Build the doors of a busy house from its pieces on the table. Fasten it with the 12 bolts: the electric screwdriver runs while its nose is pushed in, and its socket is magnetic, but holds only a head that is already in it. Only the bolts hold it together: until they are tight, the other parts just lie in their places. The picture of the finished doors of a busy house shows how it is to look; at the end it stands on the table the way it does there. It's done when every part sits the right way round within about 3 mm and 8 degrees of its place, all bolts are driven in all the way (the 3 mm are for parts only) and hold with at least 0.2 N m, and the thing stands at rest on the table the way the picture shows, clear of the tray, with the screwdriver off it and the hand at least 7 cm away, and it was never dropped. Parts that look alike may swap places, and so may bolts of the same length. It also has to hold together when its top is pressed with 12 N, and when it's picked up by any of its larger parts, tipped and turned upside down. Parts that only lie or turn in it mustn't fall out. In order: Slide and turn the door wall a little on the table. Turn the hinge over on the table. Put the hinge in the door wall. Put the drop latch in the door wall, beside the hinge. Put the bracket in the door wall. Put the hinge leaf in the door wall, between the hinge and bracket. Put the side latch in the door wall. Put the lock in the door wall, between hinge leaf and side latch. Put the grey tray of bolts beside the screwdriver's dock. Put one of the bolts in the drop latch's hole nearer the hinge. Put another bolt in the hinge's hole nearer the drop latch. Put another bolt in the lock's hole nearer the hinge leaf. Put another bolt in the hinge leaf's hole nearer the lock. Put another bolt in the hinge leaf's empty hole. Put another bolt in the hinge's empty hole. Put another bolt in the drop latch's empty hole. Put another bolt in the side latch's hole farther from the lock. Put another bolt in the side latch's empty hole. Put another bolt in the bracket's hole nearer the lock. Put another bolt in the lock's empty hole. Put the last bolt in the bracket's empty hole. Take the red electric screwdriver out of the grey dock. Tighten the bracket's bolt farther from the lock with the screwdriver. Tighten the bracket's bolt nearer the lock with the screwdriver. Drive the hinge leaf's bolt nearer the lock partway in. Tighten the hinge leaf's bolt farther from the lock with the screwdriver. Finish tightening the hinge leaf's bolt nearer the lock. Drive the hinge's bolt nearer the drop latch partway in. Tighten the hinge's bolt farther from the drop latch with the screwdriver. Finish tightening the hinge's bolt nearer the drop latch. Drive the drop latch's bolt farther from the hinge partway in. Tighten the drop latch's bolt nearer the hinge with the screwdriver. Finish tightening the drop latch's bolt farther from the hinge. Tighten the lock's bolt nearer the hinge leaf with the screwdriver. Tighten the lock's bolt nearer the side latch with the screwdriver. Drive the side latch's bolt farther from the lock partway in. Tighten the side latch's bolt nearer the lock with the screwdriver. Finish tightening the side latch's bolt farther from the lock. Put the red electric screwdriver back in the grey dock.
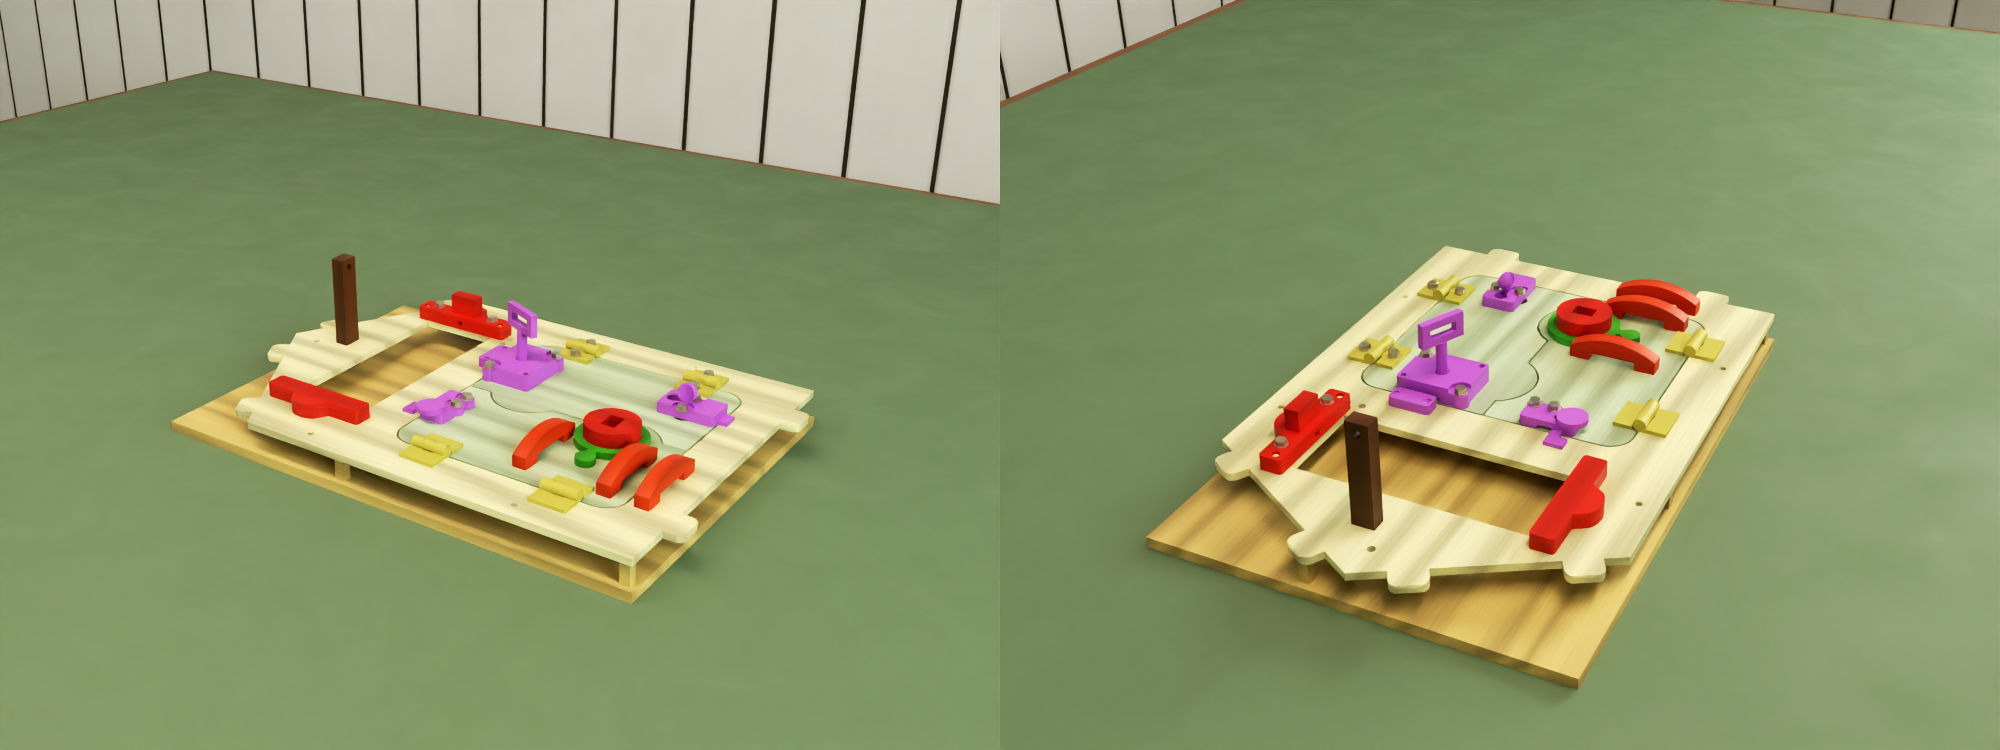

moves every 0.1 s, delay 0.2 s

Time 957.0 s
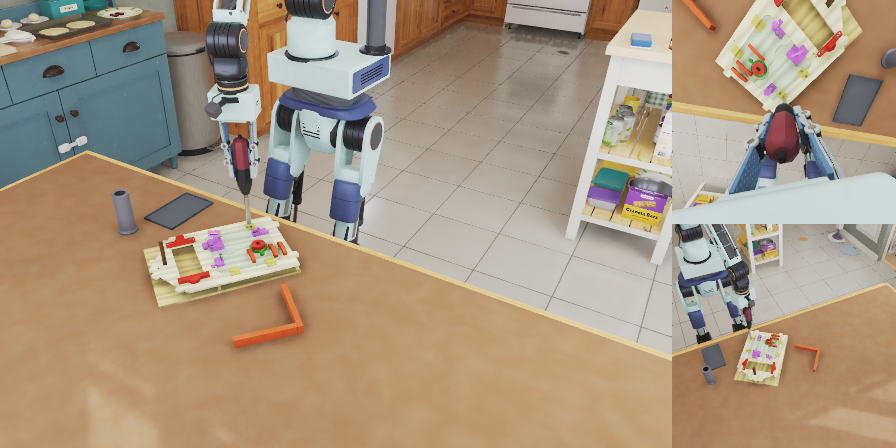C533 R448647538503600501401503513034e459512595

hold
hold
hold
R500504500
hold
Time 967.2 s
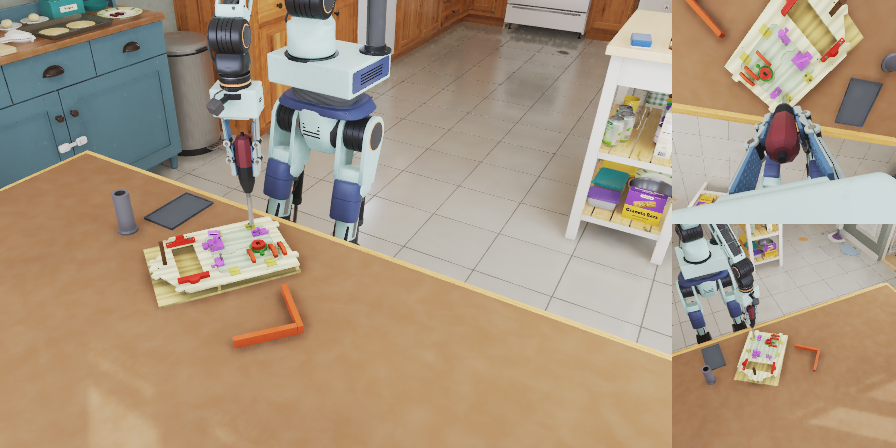C533 R450643534503600502401503513034e461512594

R499503500
R499503500
R500503500
R500504501
hold
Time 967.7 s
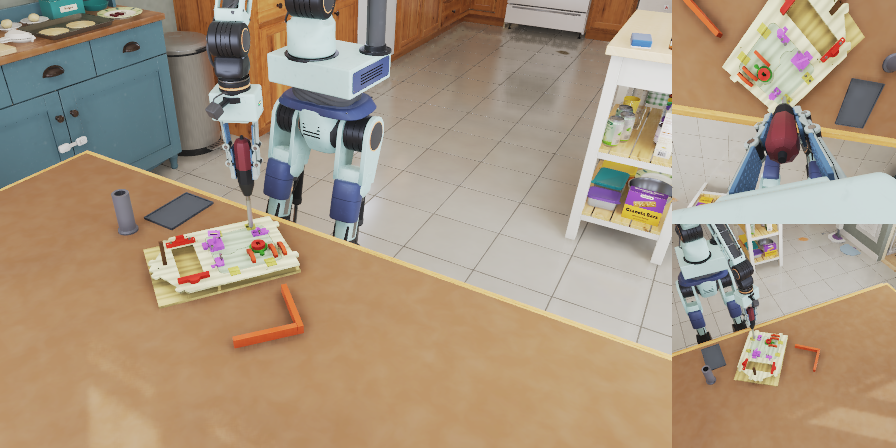C533 R449645534503600502401503513034e460513593

R500502500
hold
R500503500
hold
R500503501
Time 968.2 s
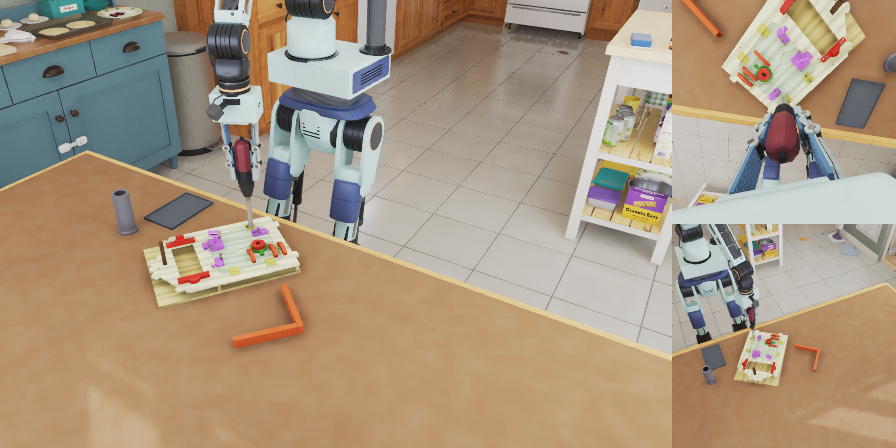C533 R449646534504600502401503513034e460514593

hold
hold
R501503500
hold
R500503500
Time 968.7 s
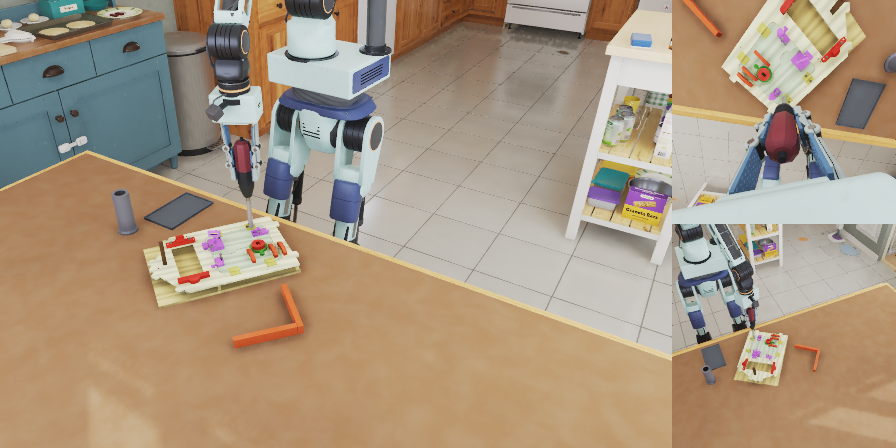C533 R449646534504600502401503513034e460514593

hold
R500503501
hold
R500504500
hold
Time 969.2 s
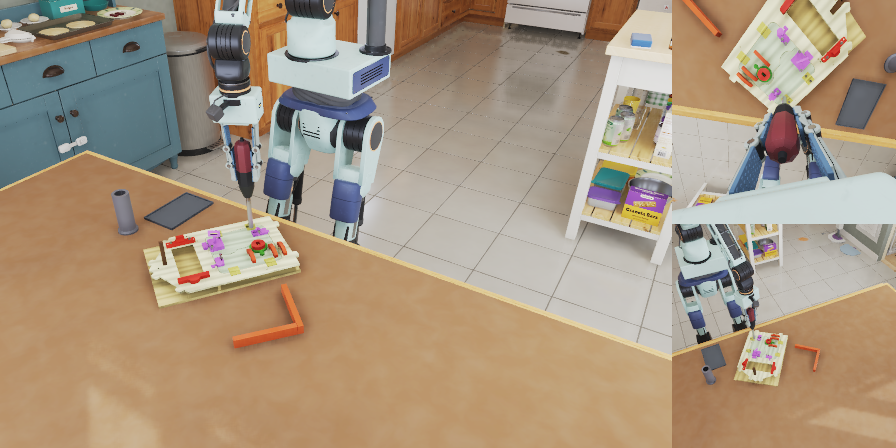C533 R449647534503600502401503513034e460514593

R500503500
hold
R500503500
hold
R500504500
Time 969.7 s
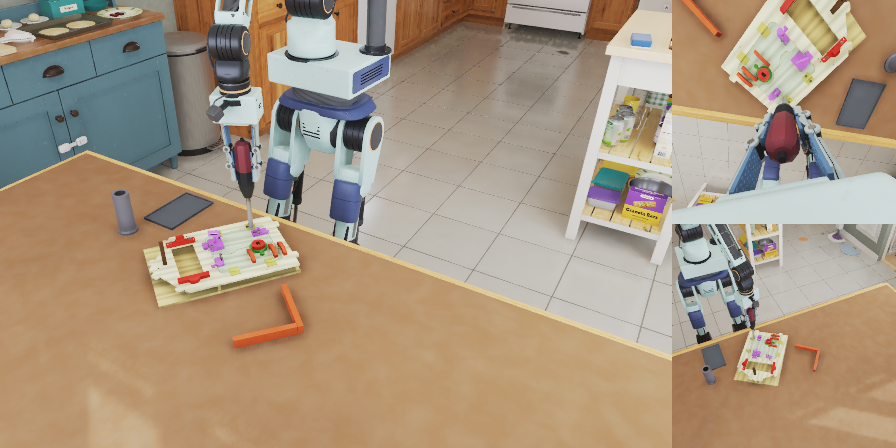C533 R449647534503600502401503513034e460514593

hold
hold
hold
hold
hold
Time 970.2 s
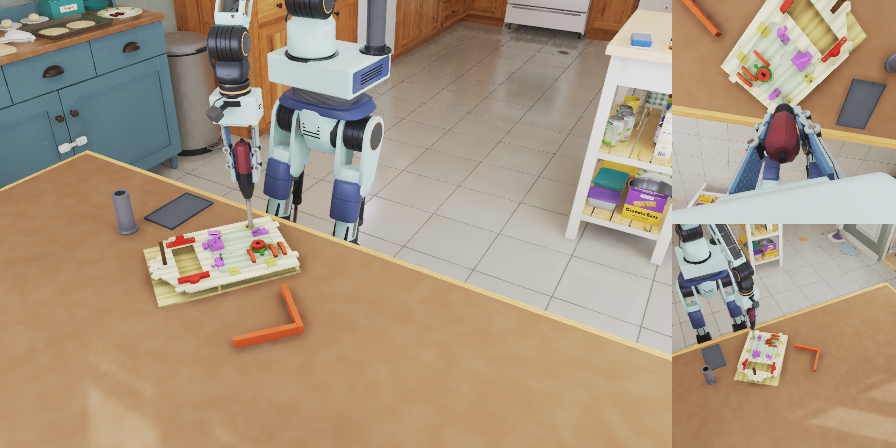C533 R449647534503600502401503513034e460514592

hold
R500503501
R500504500
hold
hold
